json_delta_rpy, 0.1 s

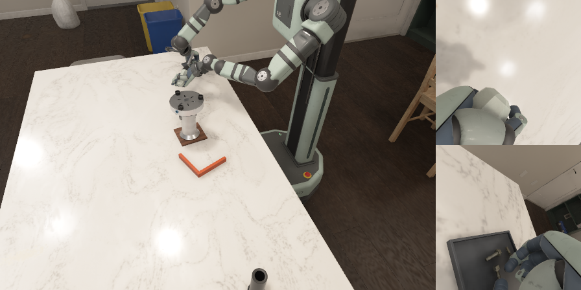R 457 -347 767, -6 2 -100, -78 -63 3, 4, tips 15 27 91, 15 51 92, 5 36 63, -8 34 55. L 618 -74 873, 95 -31 8, -5 12 99, 0, tips 31 -51 87, 17 -31 66, 5 -27 63, -7 -24 60. Base. Camera 745 1123 1613, -20 -68 -70, -96 29 -1

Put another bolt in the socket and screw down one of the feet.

{"right": {"position": {"x": 0.0, "y": 0.0, "z": -2.3}, "rotation": {"roll": 0.0, "pitch": 0.1, "yaw": -0.1}}}
